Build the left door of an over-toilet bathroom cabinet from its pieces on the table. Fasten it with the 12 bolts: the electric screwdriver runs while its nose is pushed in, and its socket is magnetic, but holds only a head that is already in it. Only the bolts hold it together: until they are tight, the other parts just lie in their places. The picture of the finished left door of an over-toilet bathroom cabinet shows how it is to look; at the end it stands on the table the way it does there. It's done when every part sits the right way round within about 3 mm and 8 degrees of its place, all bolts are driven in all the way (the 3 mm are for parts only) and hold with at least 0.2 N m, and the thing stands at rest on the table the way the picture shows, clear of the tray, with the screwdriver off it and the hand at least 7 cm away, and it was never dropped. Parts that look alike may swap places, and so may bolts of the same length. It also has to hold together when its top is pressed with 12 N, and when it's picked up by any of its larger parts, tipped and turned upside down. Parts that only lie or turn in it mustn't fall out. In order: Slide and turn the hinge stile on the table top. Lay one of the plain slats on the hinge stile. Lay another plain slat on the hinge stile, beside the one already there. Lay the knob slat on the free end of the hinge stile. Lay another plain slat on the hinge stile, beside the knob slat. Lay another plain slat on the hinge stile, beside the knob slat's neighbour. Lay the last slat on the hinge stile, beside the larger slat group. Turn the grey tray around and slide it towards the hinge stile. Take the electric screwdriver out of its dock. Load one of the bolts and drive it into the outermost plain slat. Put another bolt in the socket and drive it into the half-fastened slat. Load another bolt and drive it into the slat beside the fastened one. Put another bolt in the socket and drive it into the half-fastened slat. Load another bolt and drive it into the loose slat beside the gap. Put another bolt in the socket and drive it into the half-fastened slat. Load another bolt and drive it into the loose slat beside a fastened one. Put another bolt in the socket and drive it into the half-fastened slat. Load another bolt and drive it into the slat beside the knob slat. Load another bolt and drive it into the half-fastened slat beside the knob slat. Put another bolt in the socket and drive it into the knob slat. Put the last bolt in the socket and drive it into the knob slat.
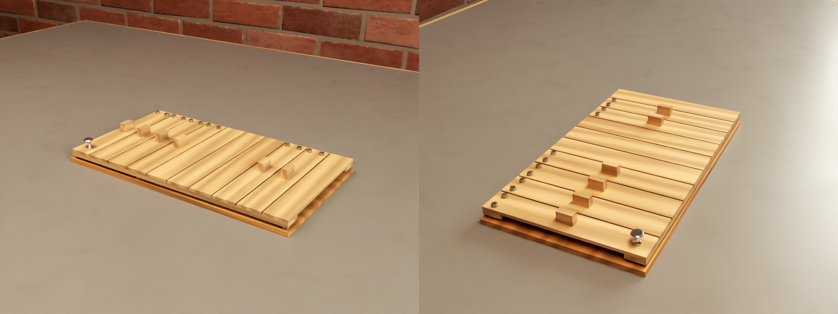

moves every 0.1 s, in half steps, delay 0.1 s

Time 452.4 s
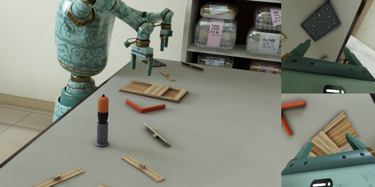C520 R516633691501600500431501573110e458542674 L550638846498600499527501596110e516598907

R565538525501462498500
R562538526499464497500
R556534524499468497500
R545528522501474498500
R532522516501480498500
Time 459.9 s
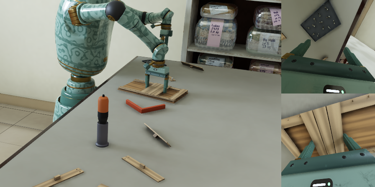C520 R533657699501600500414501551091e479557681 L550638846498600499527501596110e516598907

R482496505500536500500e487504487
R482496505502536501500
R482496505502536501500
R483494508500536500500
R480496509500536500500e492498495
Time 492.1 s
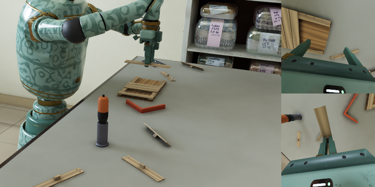C520 R516593597501600499527501596007e450562578 L524638750498600499526502597110e489599810

hold
R498500496
hold
hold
hold
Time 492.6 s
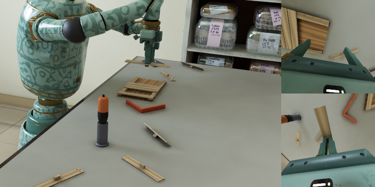C520 R516593598501600499527501596007e450562580 L524638751498600499526501597110e490599812

hold
hold
hold
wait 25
R498504511
R498512525
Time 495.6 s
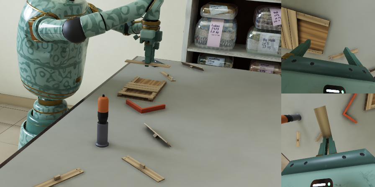C520 R516593598501600499527501596007e450562580 L524638750498600499526501597110e490599812

R498522544
R496530557
R492536571
R486540579
R486546587
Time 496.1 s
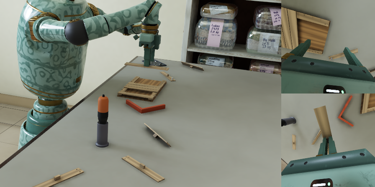C520 R516600610501600498527501596007e452565581 L524638750498600499526501597110e490599812

R491550590e529528521
R493552588
R491550587
R491548583
R492548581502502501500
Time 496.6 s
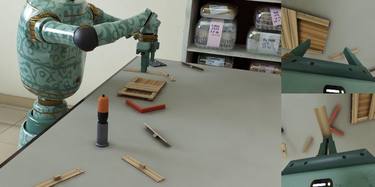C520 R513615636501600499527501596007e462572588 L524638750498600499526501597110e490599812

R494548582e534532539
R493546584
R491546587501500498500
R489548591
R489550591
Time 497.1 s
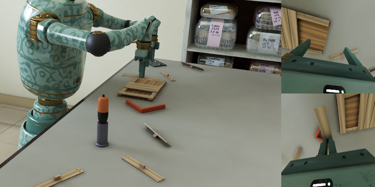C520 R512628658500600499528501596007e471579601 L524638750498600499526501597110e490599812

R490550589e529536562
R490550584
R491548580
R492552557
R494556527
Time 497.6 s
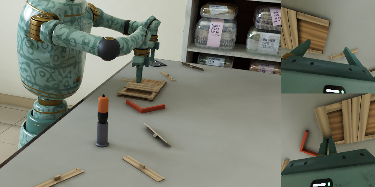C520 R509641681500600499527501596007e478588617 L524638750498600499526501597110e490599812

R498552506501502498500
R500542500e492538505
R501526498
hold
hold
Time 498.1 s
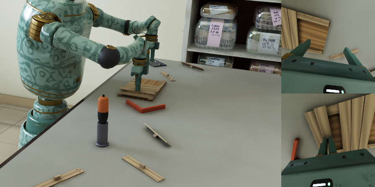C520 R509653683501600499528500596007e476596618 L524638750498600499526501597110e490599812

hold
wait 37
R499500502
R499504502
R500508500498498499500
R500508500
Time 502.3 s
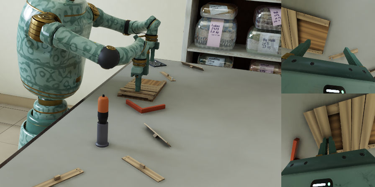C520 R509653683501600499528500596007e476596618 L524638750498600499526501597110e490599812

R501508503
R501506503
R499506502
R499506502500498500500
hold
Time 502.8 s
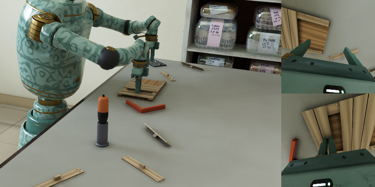C520 R510654683501600498527501596007e476597619 L524638750498600499526501597110e490599812

R499506502502500501500
R499506502502502501500
R497506501502504501500
hold
hold
R499504502500500500500
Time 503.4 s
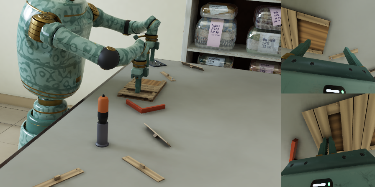C520 R510655683501600499528501596007e476597619 L524638750498600499526501597110e490599812

R499502502
R499500502500498500500
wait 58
R499500502
hold
hold
hold
hold
hold
hold
R499500502500500500515
R499500502500500500511
R501500503
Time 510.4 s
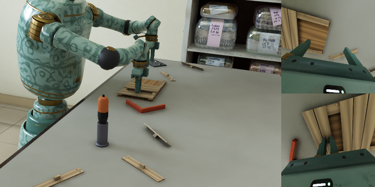C520 R510655683501600498528501596022e476597619 L524638750498600499526501597110e490599812

hold
R500494500
R498480499
R498464499
R496448499500494500500
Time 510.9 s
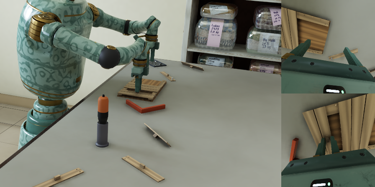C520 R510651683501600498528501596018e477594619 L524638750498600499526501597110e490599812

R494446498500486500506
R490466493500476500500
R486488488500468500500
R484500487502464501500
R485500486499462502500e493518486
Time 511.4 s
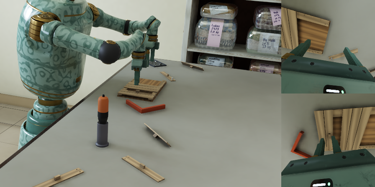C520 R507644682501600499508501600024e477590616 L524638750498600499526501597110e490599812

R487500487499462502500
R487500487500462500500
R485500486500462500500
R485498486500462500500
R485498486500464500500
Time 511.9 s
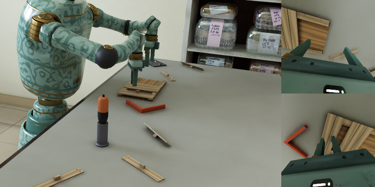C520 R503644677501600500469501595024e475594611 L524638750498600499526501597110e490599812

R485500486500464500500
R484502487500462500500
R484502487499462502500
R487500487499464502500e489514491
R487500487500464500500
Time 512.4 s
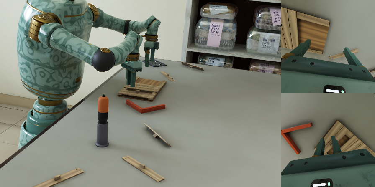C520 R500644674501600500441501581024e472596608 L524638750498600499526501597110e490599812

R485502486500462500500
R484504487498462499500
R486500488498462499500
R486498488500464500500
R487498487500464500500
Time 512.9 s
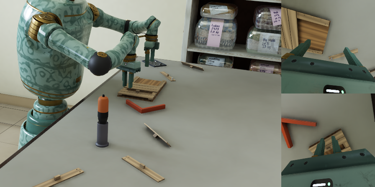C520 R496644671502600500415501553024e469600604 L524638750498600499526501597110e490599812

R487498487500462500500e489514491
R487498487499462502500
R486500488499462502500
R484502487500464500500
R485500486500464500500
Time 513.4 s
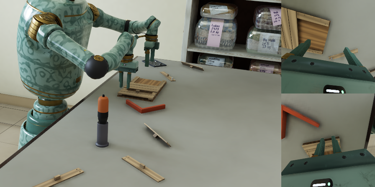C520 R493644667501600501402501520024e466603601 L524638750498600499526501597110e490599812

R485498486500462500500e487514491
R486496488500462500500
R483498489500464500500
R484498487500464500500
R484500487500462500500
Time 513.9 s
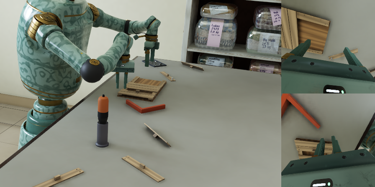C520 R489644664501600501401501485024e462605598 L524638750498600499526501597110e490599812

R485502486499462502500
R484500487499462502500e486514493
R483500489500464500500
R485500490500464500500
R486500488500464500500
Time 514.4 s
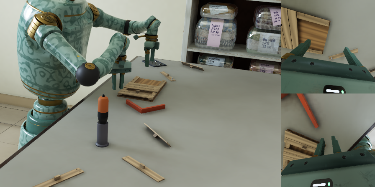C520 R485644661500600501412501452024e458609596 L524638750498600499526501597110e490599812

R487500491500468500500
R490500493500474500500
R492500495498480499500
R493500496500486500500
R495498497500492500500
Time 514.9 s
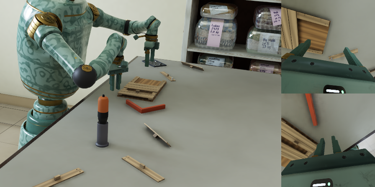C520 R483644659500600501425501433024e456610595 L524638750498600499526501597110e490599812

R498498499
hold
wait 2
B500498500
B500490500
B500479500
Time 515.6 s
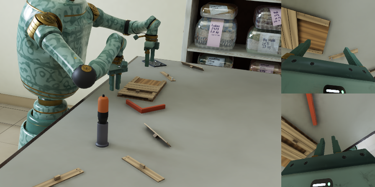C520 R482644658500600501426501433024e456610593 L524638750498600499526502597110e489599810

B500468499
B500458499
B500449499
B500443499
B500438499
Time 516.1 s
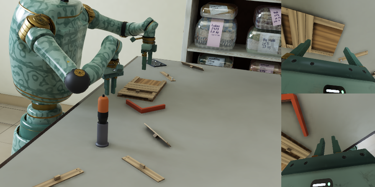C520 R478644641500600501426501433024e451610576 L519638732498600499526502597110e485599793

B500436499
B500436499
B500439499
B500445499
B500452499
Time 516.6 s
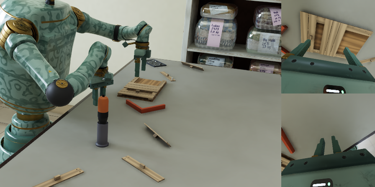C520 R468644608500600501426501433024e441610544 L510638699498600499527501596110e476599761

B500461499
B500471499
B500483500
hold
hold
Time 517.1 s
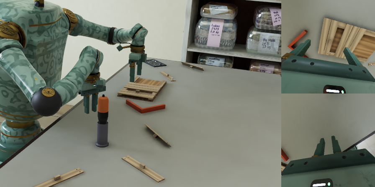C520 R463644589500600502426501433024e436610526 L505638681498600500527501596110e472599743

hold
hold
hold
hold
hold
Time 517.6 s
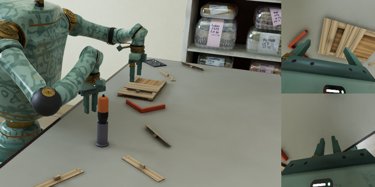C520 R463644590500600501426501433024e436610526 L505638681498600499527501596110e472599742

hold
hold
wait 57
R495498490
R489496473
R482494455
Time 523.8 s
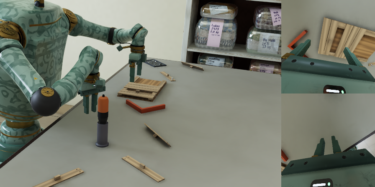C520 R462644587500600501426501433024e434609523 L506638681498600499527501596110e472599743

R477494440
R471492424e433492445
R464490412
R461488406
R464490402e399480446
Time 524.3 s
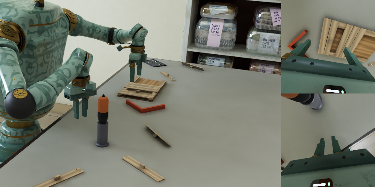C520 R454642567501600502426502433024e415606508 L506638681498600499527501596110e472599743

R466492402
R465494403
R465494403
R468492403
R467490404
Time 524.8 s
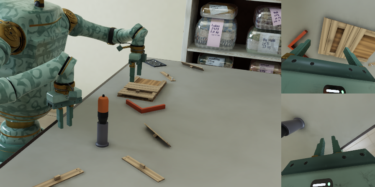C520 R445640541500600502426501433024e387596499 L505638681498600499527501596110e472599743

R466488406
R472490403
R486492400
R519496412
R556502432500500500496
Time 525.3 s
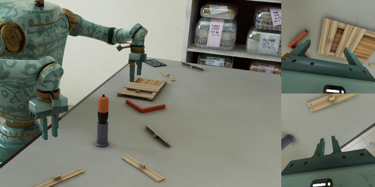C520 R441638515500600501426501433024e371575497 L505638681498600499527501596110e472599743

R583510461
R593516489
R600514508
R607510515
R613510514
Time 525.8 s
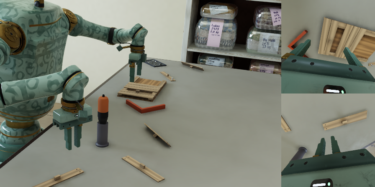C520 R463641510500600502425501433020e389597499 L505638681498600499527501596110e472599742

R614510512
R613510514e612530552
R610508514
R607510512
R605512511
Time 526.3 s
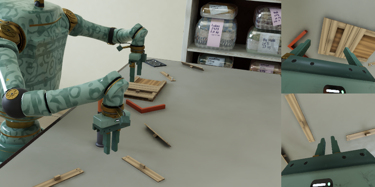C520 R494645512499600502425501433020e424606514 L506638681498600499527501596110e472599742

R597512513
R587510514
R568504513
R548500515
R528498511
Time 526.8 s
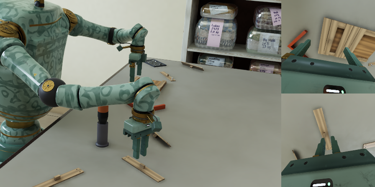C520 R514648514499600502425501433020e444601528 L506638681498600499527501596110e472599742

hold
hold
hold
hold
hold
hold
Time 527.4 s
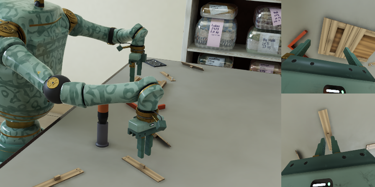C520 R516647515500600501426501433020e445600529 L506638681498600499527501596110e472599743

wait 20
R499508502
R498518503
R497530505
R495538504
R496538502
